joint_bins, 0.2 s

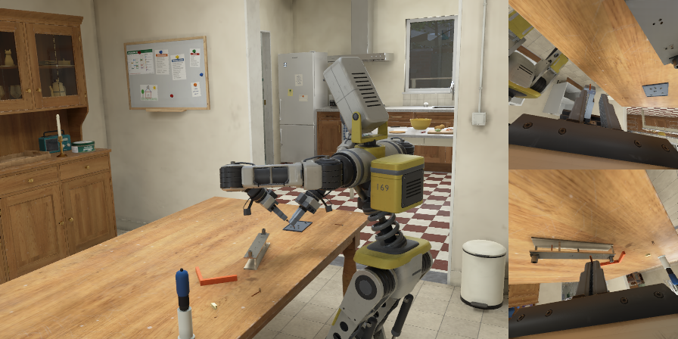R joints 97 26 -121 125 -146 34 -114, 360 51 901, 29 63 -72, -91 42 0, 2. L joints 90 48 -106 102 -48 58 101, 382 83 928, -29 -63 -72, 91 -42 1, 23. Torso joints 409. Base. Camera -894 1416 1481, 72 -67 -19, -69 -73 -4

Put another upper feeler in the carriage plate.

128 128 128 128 128 128 128 0 126 126 127 129 126 124 129 54 128 128 128 128
